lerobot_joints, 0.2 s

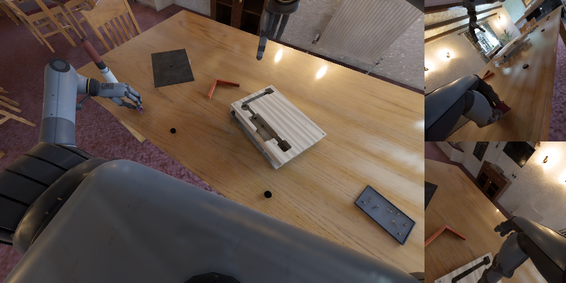R joints 98 40 -68 80 -110 83 -119, 605 43 277, 0 0 -100, 100 0 0, 96, tips 17 -13 122, 29 106 123, 6 107 125, -18 107 121. L joints -13 43 38 97 100 -94 -69, 397 495 39, 19 -27 -94, -54 77 -33, 7, tips 16 -35 124, 25 -59 124, 6 -59 125, -13 -40 66. Torso joints 554. Base. Head 21 62. Camera 110 23 529, 44 17 -88, 36 -93 0
{"right_j1.pos": 98.2, "right_j2.pos": 40.2, "right_j3.pos": -68.1, "right_j4.pos": 80.2, "right_j5.pos": -110.1, "right_j6.pos": 83.2, "right_j7.pos": -118.7, "right_grip.pos": 100, "right_thumb_x.pos": 16.9, "right_thumb_y.pos": -12.6, "right_thumb_z.pos": 122.0, "right_index_x.pos": 29.1, "right_index_y.pos": 106.0, "right_index_z.pos": 123.5, "right_middle_x.pos": 5.6, "right_middle_y.pos": 106.9, "right_middle_z.pos": 124.6, "right_ring_x.pos": -18.0, "right_ring_y.pos": 106.8, "right_ring_z.pos": 121.1, "left_j1.pos": -12.9, "left_j2.pos": 43.3, "left_j3.pos": 38.3, "left_j4.pos": 97.1, "left_j5.pos": 100.1, "left_j6.pos": -93.6, "left_j7.pos": -69.0, "left_grip.pos": 7, "left_thumb_x.pos": 16.4, "left_thumb_y.pos": -35.3, "left_thumb_z.pos": 123.7, "left_index_x.pos": 24.6, "left_index_y.pos": -59.2, "left_index_z.pos": 124.4, "left_middle_x.pos": 5.6, "left_middle_y.pos": -58.5, "left_middle_z.pos": 124.9, "left_ring_x.pos": -13.1, "left_ring_y.pos": -40.0, "left_ring_z.pos": 66.5, "t1.pos": 553.8, "forward.pos": 0.0, "left.pos": 0.0, "turn_left.pos": 0.0, "pan.pos": 21.0, "tilt.pos": 62.2}

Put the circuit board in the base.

{"right_j1.pos": 98.3, "right_j2.pos": 40.2, "right_j3.pos": -68.1, "right_j4.pos": 80.2, "right_j5.pos": -110.1, "right_j6.pos": 83.2, "right_j7.pos": -118.7, "right_grip.pos": 100, "right_thumb_x.pos": 16.8, "right_thumb_y.pos": -12.6, "right_thumb_z.pos": 122.0, "right_index_x.pos": 29.1, "right_index_y.pos": 105.9, "right_index_z.pos": 123.5, "right_middle_x.pos": 5.6, "right_middle_y.pos": 106.9, "right_middle_z.pos": 124.6, "right_ring_x.pos": -18.0, "right_ring_y.pos": 106.8, "right_ring_z.pos": 121.1, "left_j1.pos": -12.9, "left_j2.pos": 43.2, "left_j3.pos": 38.6, "left_j4.pos": 96.6, "left_j5.pos": 100.4, "left_j6.pos": -93.8, "left_j7.pos": -69.4, "left_grip.pos": 7, "left_thumb_x.pos": 16.5, "left_thumb_y.pos": -35.0, "left_thumb_z.pos": 123.8, "left_index_x.pos": 24.6, "left_index_y.pos": -59.0, "left_index_z.pos": 125.1, "left_middle_x.pos": 5.6, "left_middle_y.pos": -58.2, "left_middle_z.pos": 124.4, "left_ring_x.pos": -13.4, "left_ring_y.pos": -40.5, "left_ring_z.pos": 66.8, "t1.pos": 553.7, "forward.pos": 0.0, "left.pos": 0.0, "turn_left.pos": 0.0, "pan.pos": 21.0, "tilt.pos": 62.2}
